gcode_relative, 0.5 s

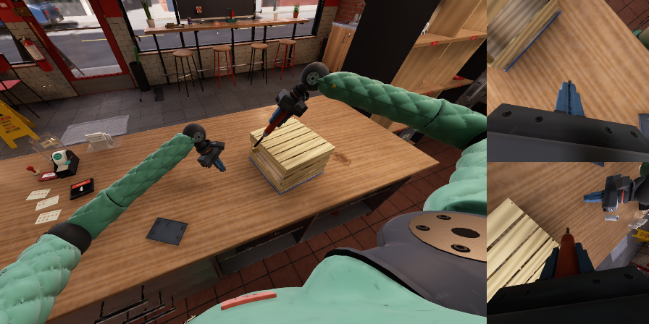R 659 -380 1115, 21 46 -87, 26 83 50, 30. L 668 -137 919, -20 -39 -90, -64 75 -19, 2. Base. Head -21 46. Camera 138 -35 1522, 64 -25 -73, -36 -93 0

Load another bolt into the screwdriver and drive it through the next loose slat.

T1 G91 G1 X-12.2 Y2.5 Z-15.1 A12.8 B-1.9 C-4.7 S20.7
T2 G91 G1 X31.4 Y-79.5 Z32.5 A0.1 B13.4 C18.8 S0.4
